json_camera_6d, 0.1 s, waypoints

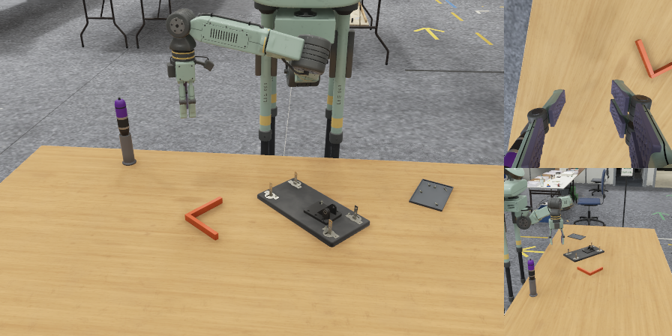R -195 -179 1395, -2 88 48, 24 47 -85, 58. Base. Camera 788, -1 -87 -50
{"arm": {"position": [-0.195, -0.179, 1.395], "rotation": [0.970, -0.103, 0.220, 0.242, 0.471, -0.849], "gripper": 0.058}, "base": [0.000, 0.000, 0.000]}

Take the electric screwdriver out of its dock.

{"arm": {"position": [-0.259, -0.220, 1.415], "rotation": [0.968, -0.109, 0.226, 0.251, 0.471, -0.846], "gripper": 0.058}, "base": [0.000, 0.000, 0.000]}
